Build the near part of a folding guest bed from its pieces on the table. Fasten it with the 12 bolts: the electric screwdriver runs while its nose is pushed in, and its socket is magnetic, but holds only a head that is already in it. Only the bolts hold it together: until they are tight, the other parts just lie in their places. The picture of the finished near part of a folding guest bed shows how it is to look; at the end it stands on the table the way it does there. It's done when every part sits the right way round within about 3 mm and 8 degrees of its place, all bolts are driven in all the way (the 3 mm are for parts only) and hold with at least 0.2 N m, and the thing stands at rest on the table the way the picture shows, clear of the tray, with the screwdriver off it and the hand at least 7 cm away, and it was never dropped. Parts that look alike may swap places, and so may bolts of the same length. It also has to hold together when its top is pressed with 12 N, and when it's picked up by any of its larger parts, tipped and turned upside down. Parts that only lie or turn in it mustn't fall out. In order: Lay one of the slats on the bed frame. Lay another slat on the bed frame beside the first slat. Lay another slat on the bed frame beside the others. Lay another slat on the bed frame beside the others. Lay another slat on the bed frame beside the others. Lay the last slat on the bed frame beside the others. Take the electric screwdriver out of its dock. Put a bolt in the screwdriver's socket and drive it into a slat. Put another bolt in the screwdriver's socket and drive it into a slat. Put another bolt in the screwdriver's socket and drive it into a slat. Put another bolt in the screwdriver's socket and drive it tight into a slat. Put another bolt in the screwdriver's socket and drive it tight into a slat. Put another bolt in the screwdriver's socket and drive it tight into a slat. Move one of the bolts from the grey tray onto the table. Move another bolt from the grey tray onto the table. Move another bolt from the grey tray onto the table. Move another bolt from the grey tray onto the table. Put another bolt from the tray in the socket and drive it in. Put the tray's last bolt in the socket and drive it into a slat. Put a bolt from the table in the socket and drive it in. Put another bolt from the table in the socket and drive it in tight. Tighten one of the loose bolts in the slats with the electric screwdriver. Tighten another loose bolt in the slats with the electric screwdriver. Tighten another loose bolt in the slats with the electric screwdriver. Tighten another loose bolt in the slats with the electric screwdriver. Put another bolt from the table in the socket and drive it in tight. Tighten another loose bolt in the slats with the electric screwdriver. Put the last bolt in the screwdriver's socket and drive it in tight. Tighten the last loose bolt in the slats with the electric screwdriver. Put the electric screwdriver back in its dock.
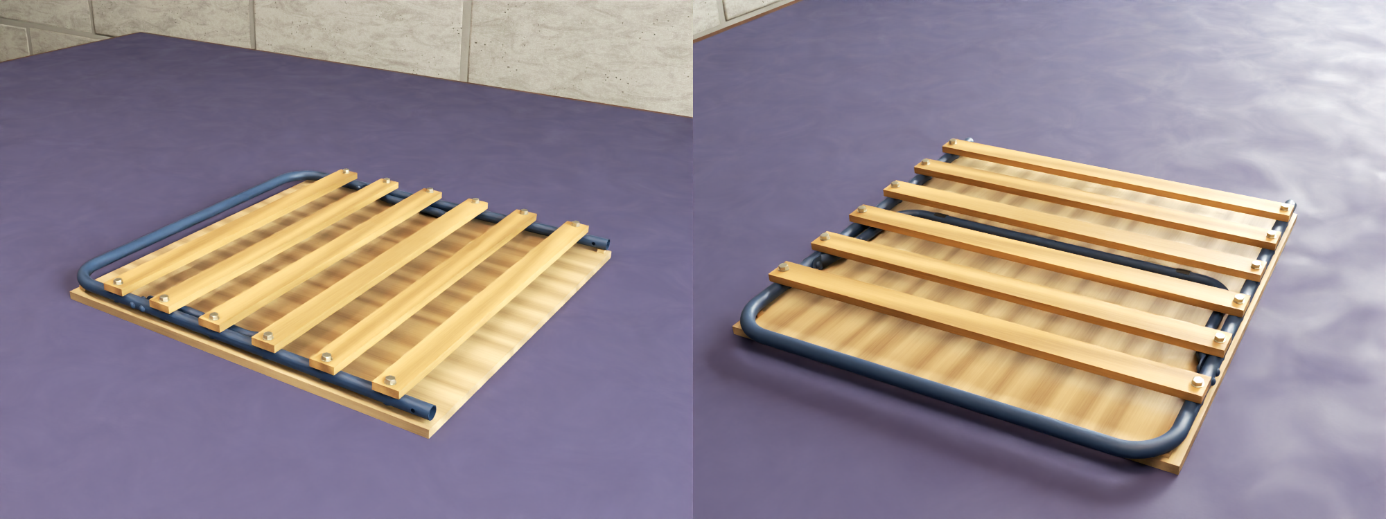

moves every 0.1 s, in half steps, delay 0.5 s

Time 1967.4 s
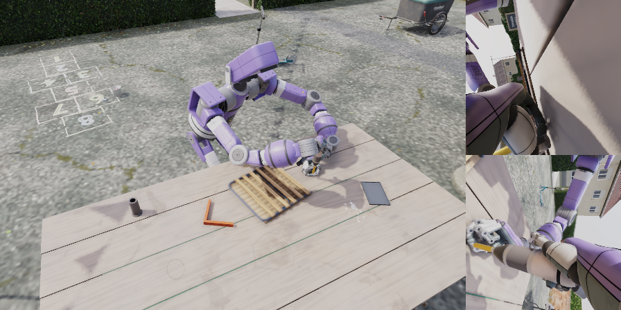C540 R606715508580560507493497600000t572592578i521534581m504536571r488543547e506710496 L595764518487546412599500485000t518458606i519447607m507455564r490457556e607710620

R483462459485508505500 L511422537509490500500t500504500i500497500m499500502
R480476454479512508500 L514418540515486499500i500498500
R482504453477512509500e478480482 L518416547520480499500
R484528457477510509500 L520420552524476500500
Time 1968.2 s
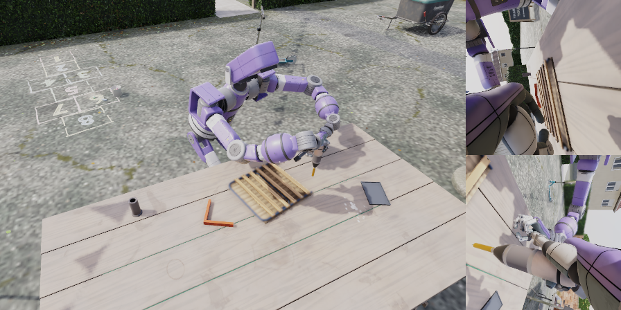C540 R600705492577563493500511599000t572592578i521534581m504536571r488543547e503699490 L599739534498556417600500497005t518467606i518439608m506456575r490460566e610693641

L531436565531468510500
R498496501 L533434569532466511500
L534436570533466513500
L537440573532466516500
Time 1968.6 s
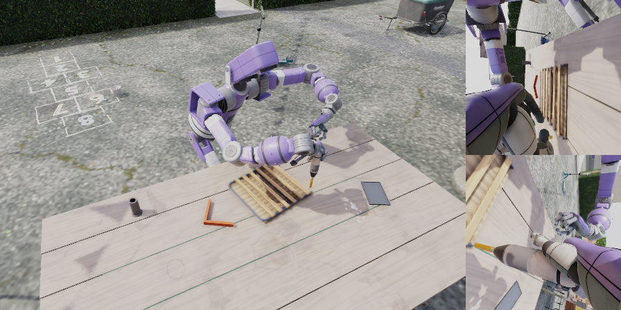C540 R598713486576564484504519598000t572592578i521534581m504536571r488543547e499702489 L605724548513572431598500518005t518467606i518439608m506456575r490460566e606682653

L537442573531466518500
L537444573529466519500
L538446571527466520500
L538444571528466522500
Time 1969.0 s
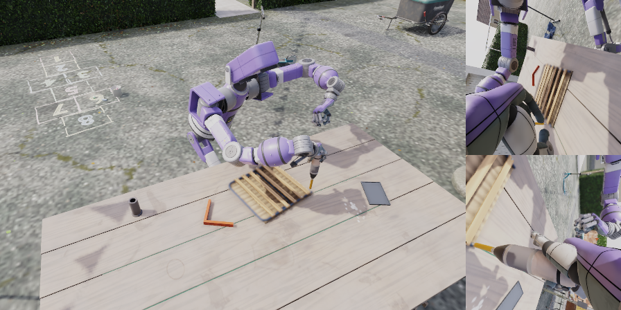C540 R598713486576564485504519598000t572592578i521534581m504536571r488543547e499702489 L613711563520586453591501541005t518467606i518439608m506456575r490460566e603678661

L536448567526468523500
L535450565525468524500
L531460556519474522500
L524468546515480517500
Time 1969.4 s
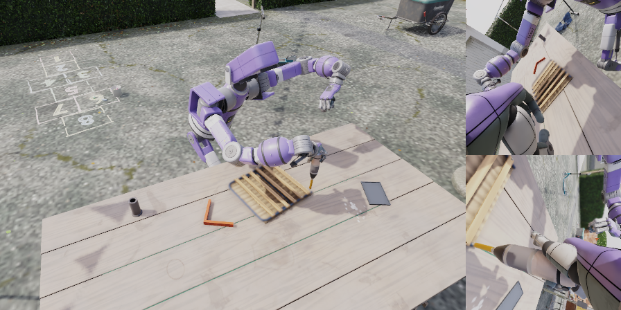C540 R598713486576564485504519598000t572592578i521534581m504536571r488543547e499702489 L621700579517596477578502563005t518467606i518439608m506456575r490460566e601676664

L514482524509488509500
L503492507
L500498500
hold
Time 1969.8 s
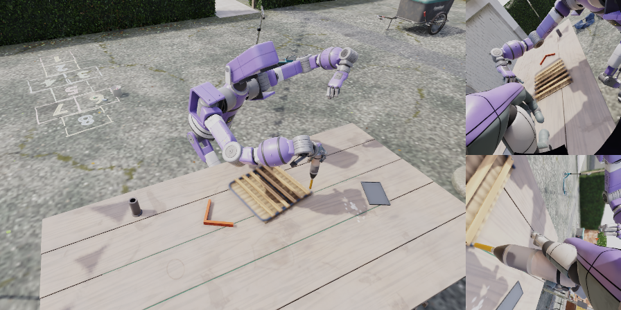C540 R598713486576564485504519598000t572592578i521534581m504536571r488543547e499702489 L628690594503600496561501579005t518467606i518439608m506456575r490460566e602674662

hold
hold
hold
hold
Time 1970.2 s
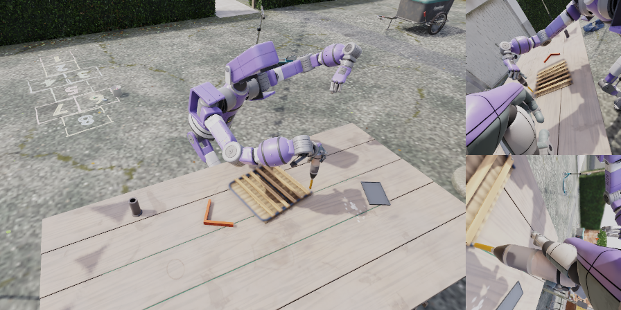C540 R598713486576564485504519598000t572592578i521534581m504536571r488543547e499702489 L629687597499600500557501582005t518467606i518439608m506456575r490460566e602673662

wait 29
R496502497
R494506496
R493508494
R493506494
R494504496
hold
hold
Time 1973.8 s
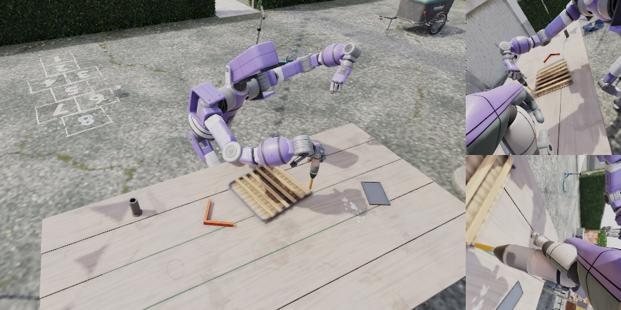C540 R598713486576564484504519598000t572592578i521534581m504536571r488543547e499702489 L629687597499600500557500582005t518467606i518439608m506456575r490460566e602673661

hold
hold
hold
hold
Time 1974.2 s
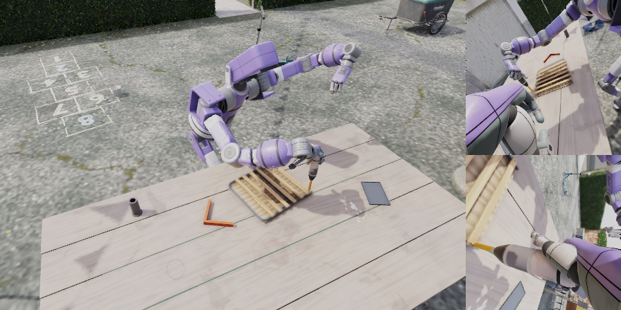C540 R597715485576564485504519598000t572592578i521534581m504536571r488543547e498703489 L629687597499600500557500582005t518467606i518439608m506456575r490460566e602673661

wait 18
R500500500
hold
R500502500
hold
R498500501
R498500501
hold
R498500501
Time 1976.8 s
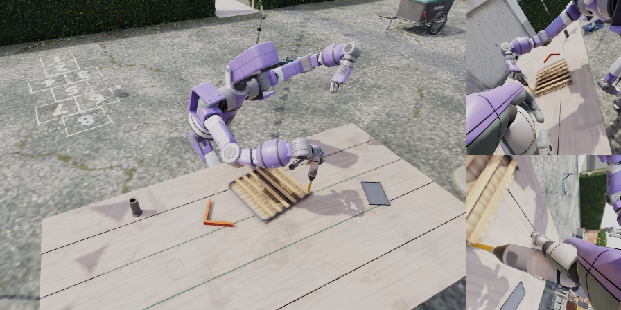C540 R597715485576564485504519598000t572592578i521534581m504536571r488543547e498703489 L629687597499600500557500582005t518467606i518439608m506456575r490460566e602673661

R498500501
R500502500
hold
hold
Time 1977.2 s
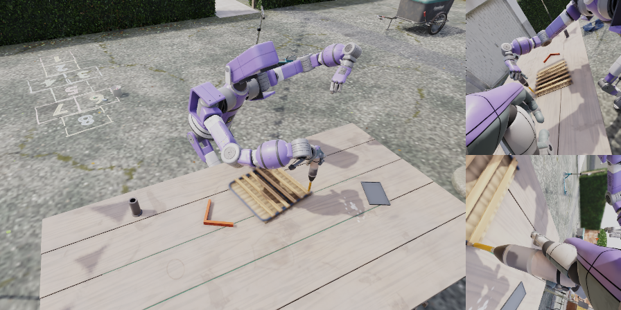C540 R597716485576564485504519598000t572592578i521534581m504536571r488543547e498704489 L629687597499600500557500582005t518467606i518439608m506456575r490460566e602673661

R498500501
hold
R498500501
hold
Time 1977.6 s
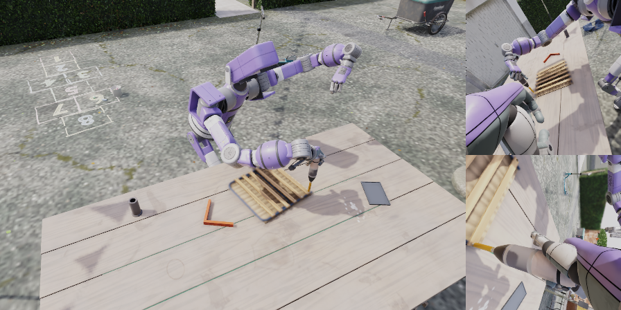C540 R597716485576564485504519598000t572592578i521534581m504536571r488543547e498704489 L629687597499600500557500582005t518467606i518439608m506456575r490460566e602673661

R500500500
R500500500
R498502501
hold
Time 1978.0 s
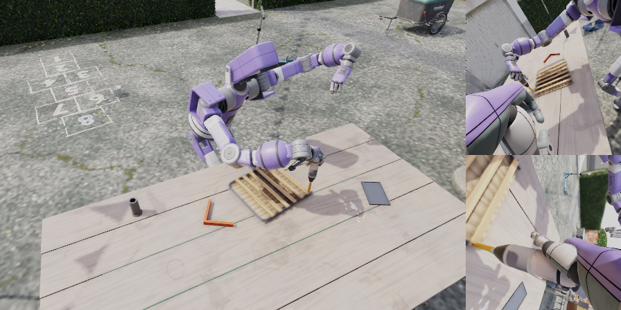C540 R597717485576564485504519598000t572592578i521534581m504536571r488543547e497704489 L629687597499600500557500582005t518467606i518439608m506456575r490460566e602673661

R500500500
R500500500
hold
R498502501
hold
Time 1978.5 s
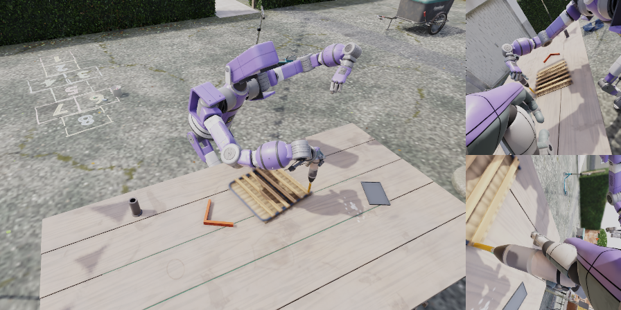C540 R597718485576564485504519598000t572592578i521534581m504536571r488543547e497705489 L629687597499600500557500582005t518467606i518439608m506456575r490460566e602673661

R500498500
hold
hold
hold
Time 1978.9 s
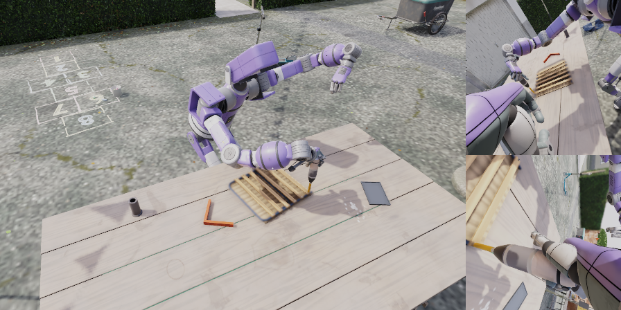C540 R597718485576564485504519598000t572592578i521534581m504536571r488543547e497705489 L629687597500600500557500582005t518467606i518439608m506456575r490460566e602673661

hold
hold
hold
hold
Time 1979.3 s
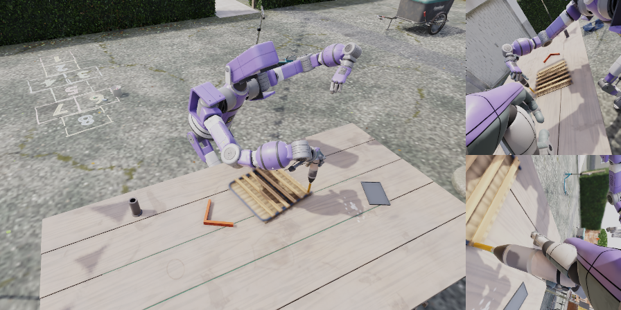C540 R597718485575564485504519598000t572592578i521534581m504536571r488543547e498704489 L629687597499600500557500582005t518467606i518439608m506456575r490460566e602673661

hold
hold
hold
hold
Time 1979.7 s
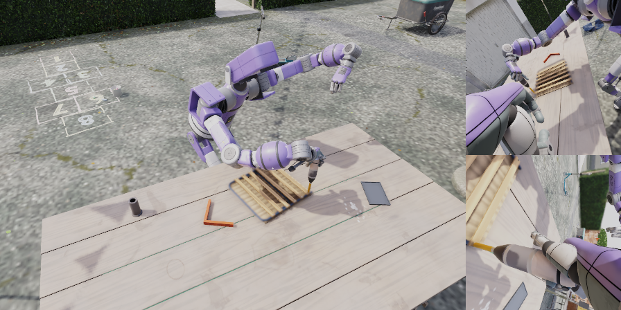C540 R597718485576564485504519598000t572592578i521534581m504536571r488543547e498705489 L629687597499600500557500582005t518467606i518439608m506456575r490460566e602673661

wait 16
R501498502
R504500503
R504502503
R502502504
R499502503
R497502499
R498500496
R502500495
hold
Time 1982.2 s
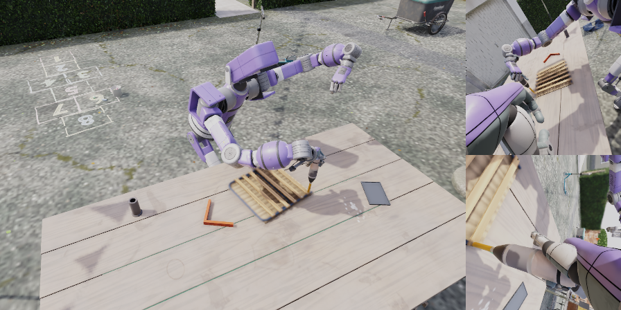C540 R597718485575564484504519598000t572592578i521533581m504536571r488543547e498704490 L629687597500600500557500582005t518467606i518439608m506456575r490460566e602673661

R505498502
R503498505
R501498506
R495498503
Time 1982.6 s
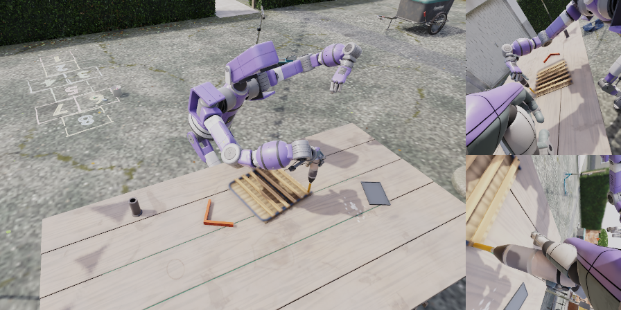C540 R597718485575564485504519598000t572592578i521533581m504536571r488543547e498704489 L629687597500600500557500582005t518467606i518439608m506456575r490460566e602673661

R493498499
R497500495
R501498493
R505500497
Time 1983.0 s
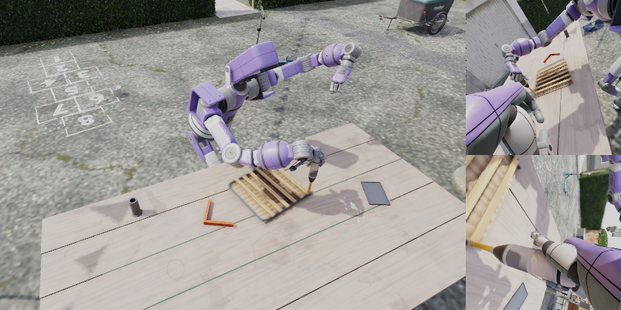C540 R598718485575564485504519598000t572592578i521533581m504536571r488543547e498704490 L629687597499600500557500582005t518467606i518439608m506456575r490460566e602673661

R508500503
R503498507
R499498507
R495500503
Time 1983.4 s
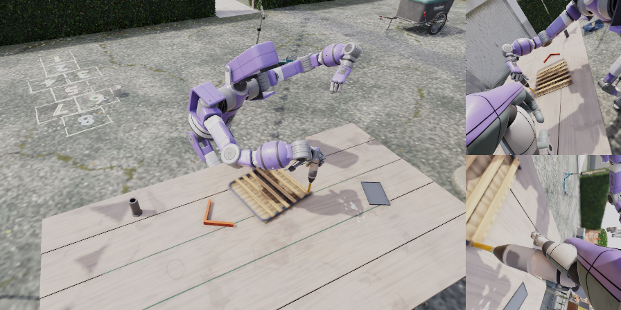C540 R597718485575564485504519598000t572592578i521534581m504536571r488543547e498704489 L629687597500600500557500582005t518467606i518439608m506456575r490460566e602673661

R493500499
R496500495
R501500493
R505498496
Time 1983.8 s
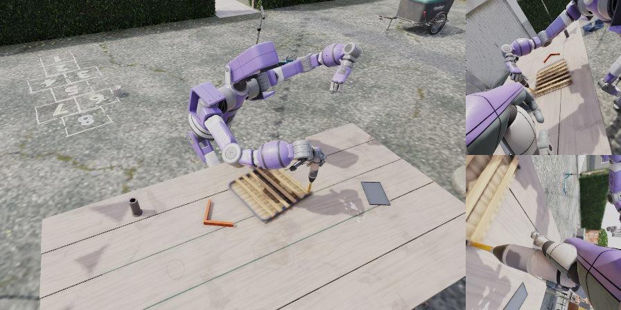C540 R598718486575564484504519598000t572592578i521533581m504536571r488543547e498704490 L629687597499600500557500582005t518467606i518439608m506456575r490460566e602673661

R505500502
R503498505
R501498506
R499498503
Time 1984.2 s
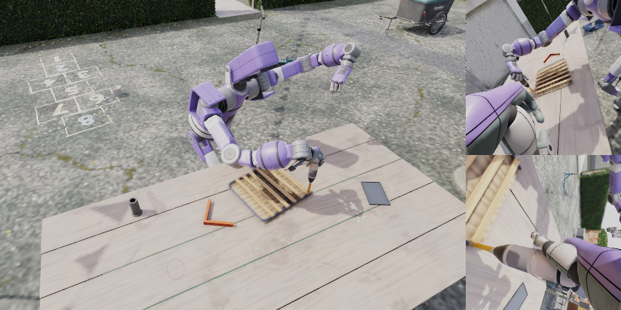C540 R597718485575564485504519598000t572592578i521533581m505536571r488543547e498705489 L629687597500600500557500582005t518467606i518439608m506456575r490460566e602673661

R497500499
R498500496
hold
hold
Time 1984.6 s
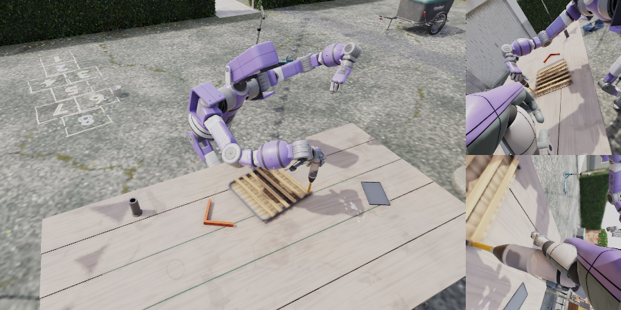C540 R598718485575564485504519598000t572592578i521533581m504536571r488543547e498704490 L629687597499600500557500582005t518467606i518439608m506456575r490460566e602673661

hold
Re537550540
hold
hold
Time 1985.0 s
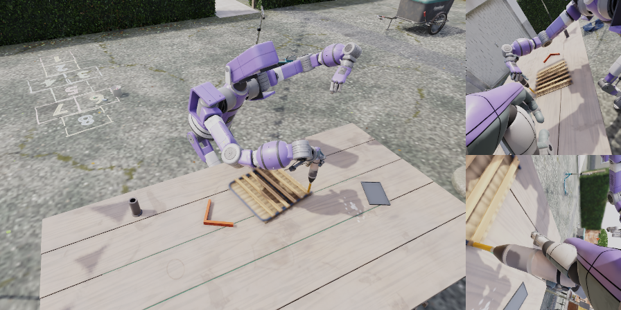C540 R597718485575564485504519598000t572592578i521533581m504536571r488543547e498704490 L629687597500600500557500582005t518467606i518439608m506456575r490460566e602673661

hold
hold
hold
hold
hold
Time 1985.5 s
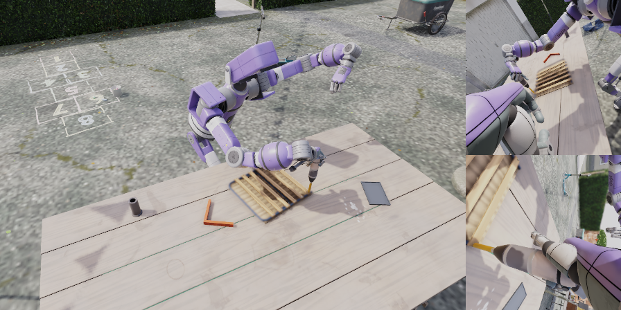C540 R598717485575564485504519598000t572592578i521533580m505536571r488543547e503710495 L629687597499600500557501582005t518467606i518439608m506456575r490460566e602673662

hold
hold
hold
hold
hold
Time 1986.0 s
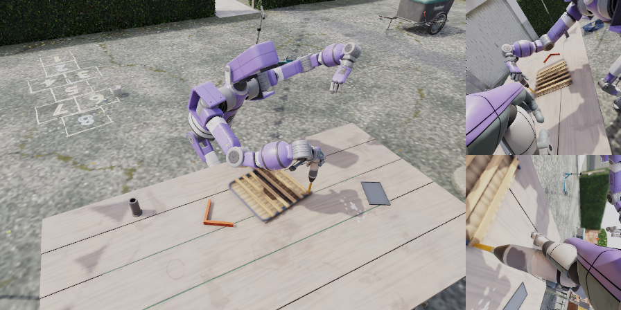C540 R597718485575564485504519598000t572592578i521533580m505536571r488543547e503710495 L629687597500600500557500582005t518467606i518439608m506456575r490460566e602673662

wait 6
R500498500
R497494499
hold
R496496500
R497498499
R501498497
R503500501
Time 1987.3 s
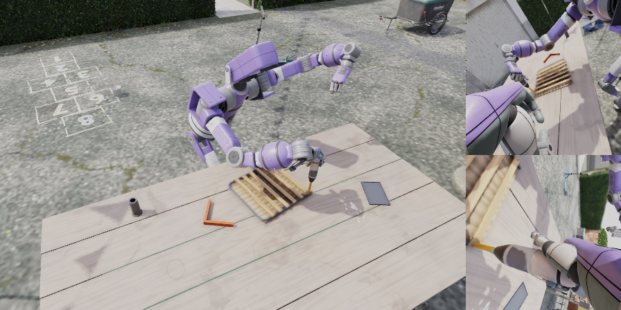C540 R597718485575564485504519598000t572592578i521533581m505536571r488543547e503711494 L629687597499600500557500582005t518467606i518439608m506456575r490460566e602673662

R503500505
R501500506
R497500504
R496500500
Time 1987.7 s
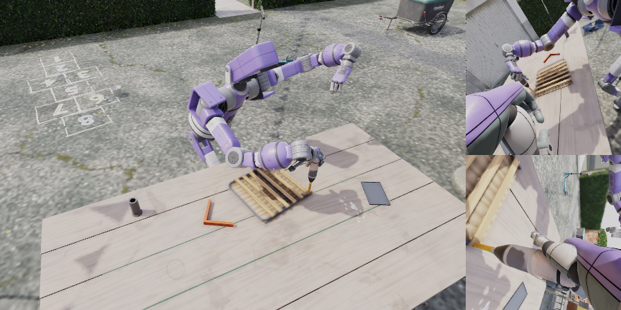C540 R597718485576564485504519598000t572592578i521533581m505536571r488543547e503711494 L629687597499600500557500582005t518467606i518439608m506456575r490460566e602673662

R495500494
hold
R502500495
R506500499
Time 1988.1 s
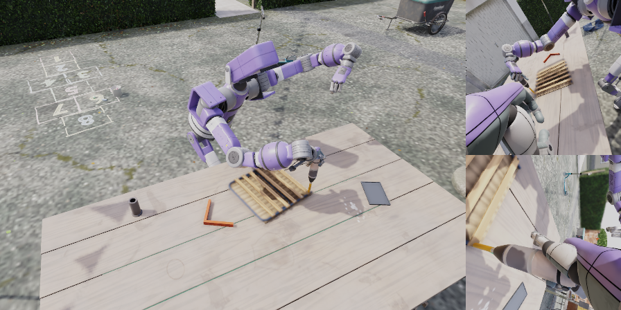C540 R597718485575564484504519598000t572592578i521533580m505536571r488543547e503711495 L629687597500600500557500582005t518467606i518439608m506456575r490460566e602673662

R505500506
R500498509
R494498507
R493498499
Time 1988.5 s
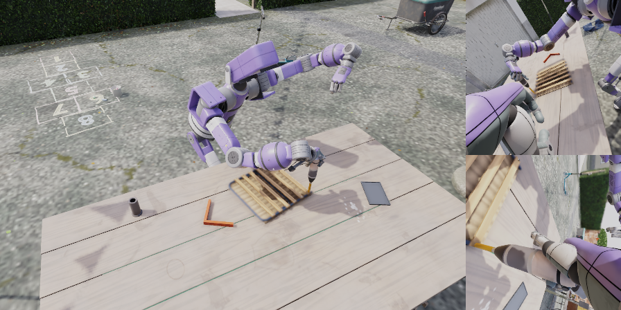C540 R597718485576564485504519598000t572592578i521533581m505536571r488543547e503711494 L629687597500600500557500582005t518467606i518439608m506456575r490460566e602673662

R495500494
R500500491
R505500496
R505498502
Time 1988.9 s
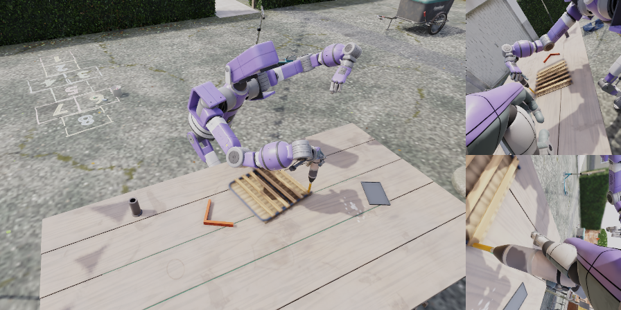C540 R597718486575564485504519598000t572592578i521533581m505536571r488543547e503711495 L629687597499600500557500582005t518467606i518439608m506456575r490460566e602673662

R503498507
R501498506
R497498504
R496498500
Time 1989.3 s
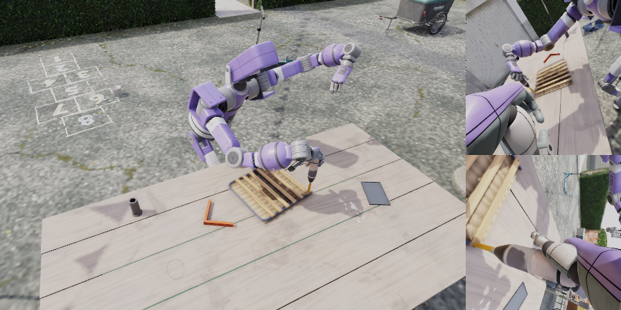C540 R597718484575564485504519598000t572592578i521533581m505536571r488543547e503711494 L629687597500600500557500582005t518467606i518439608m506456575r490460566e602673662

R496500495
R498500496
R500500500
hold
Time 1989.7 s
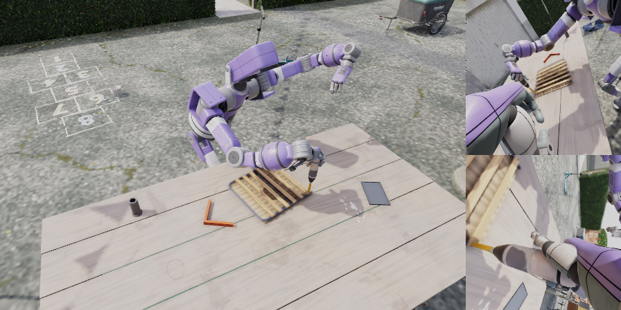C540 R597718485575564484504519598000t572592578i521533580m505536571r488543547e503711495 L629687597499600500557500582005t518467606i518439608m506456575r490460566e602673662

hold
hold
hold
hold
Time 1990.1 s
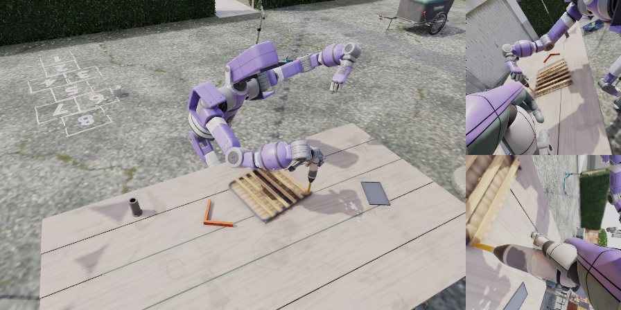C540 R597718485575564485504519598000t572592578i521533581m505536571r488543547e503711494 L629687597500600500557500582005t518467606i518439608m506456575r490460566e602673662

Re517514516
hold
hold
R502498499
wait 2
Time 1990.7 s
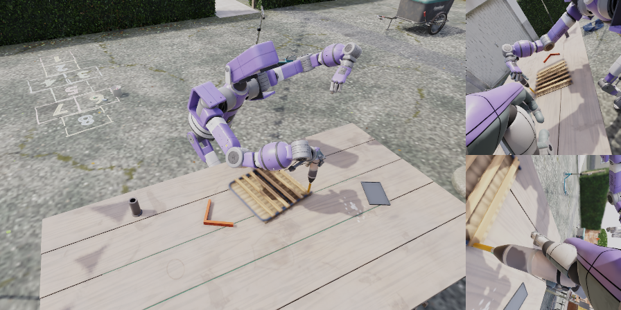C540 R597718485575564484504519598000t572592578i521533581m505536571r488543547e504712496 L629687597500600500557500582005t518467606i518439608m506456575r490460566e602673662

hold
hold
hold
hold
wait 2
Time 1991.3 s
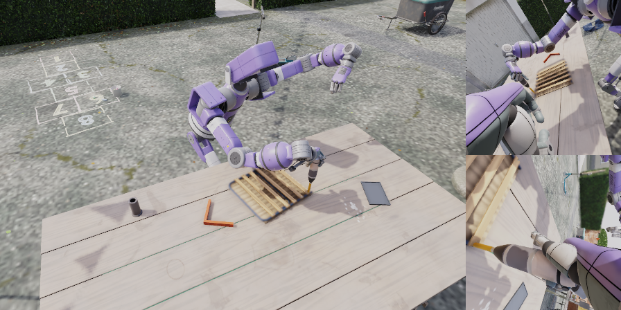C540 R597718485575564485504519598000t572592578i521533580m505536571r488543547e505713497 L629687597499600500557500582005t518467606i518439608m506456575r490460566e602673661

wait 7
R499498503
R501500502
hold
R501500502
R500500504
R497500504
R496500500
R498500496
R501498493
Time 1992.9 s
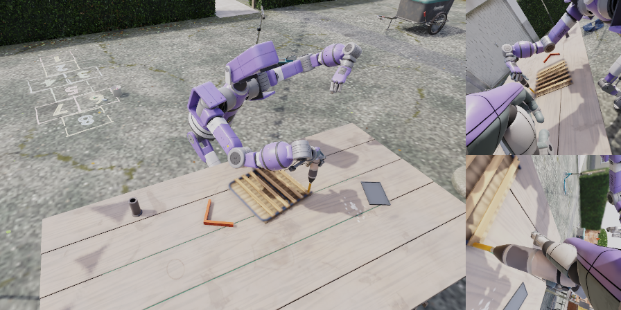C540 R597718485575564484504519598000t572592578i521533580m505536571r488543547e505713497 L629687597500600500557500582005t518467606i518439608m506456575r490460566e602673661

R503500496
R505500502
R503498507
R500498509
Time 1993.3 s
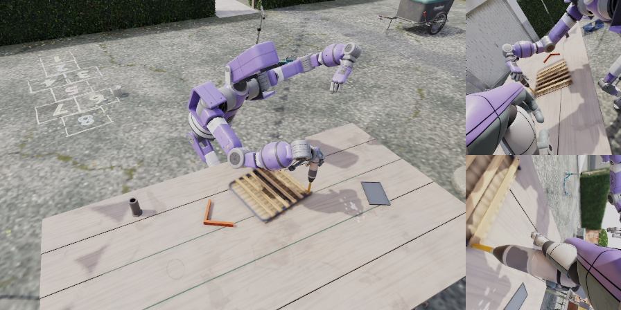C540 R597718485575564484504519598000t572592578i521533580m505536571r488543547e505713497 L629687597500600500557500582005t518467606i518439608m506456575r490460566e602673661

R495500504
R492498497
R497498493
R500500491
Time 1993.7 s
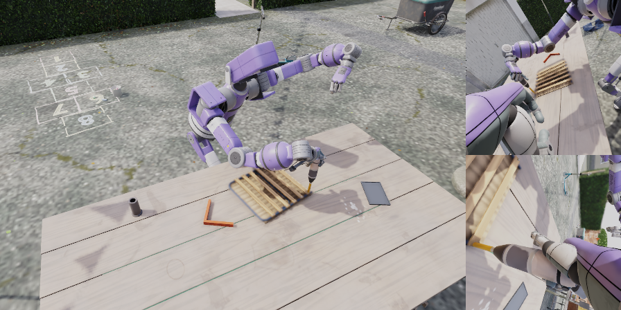C540 R598718485575564485504519598000t572592578i521533580m505536571r488543547e505712497 L629687597500600500557500582005t518467606i518439608m506456575r490460566e602673662

R505500496
R506500504
R503498507
R500498509
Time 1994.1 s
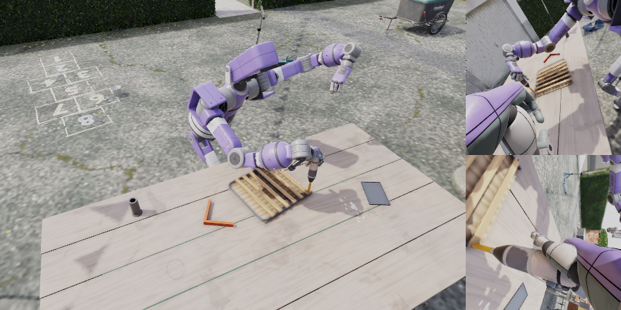C540 R597718485575564484504519598000t572592578i521533580m505536571r488543547e504713497 L629687597499600500557500582005t518467606i518439608m506456575r490460566e602673661

R495500504
R495500498i500499493
R497498493
R501500493
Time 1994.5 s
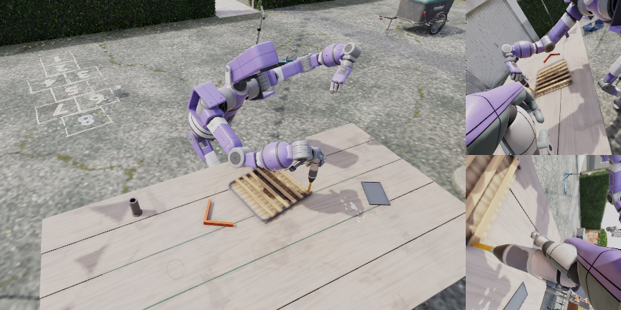C540 R598718485575564485504519598000t572592578i521533580m505536571r488543547e505713497 L629687597500600500557500582005t518467606i518439608m506456575r490460566e602673661

R503500496
R504498503
hold
R499500503
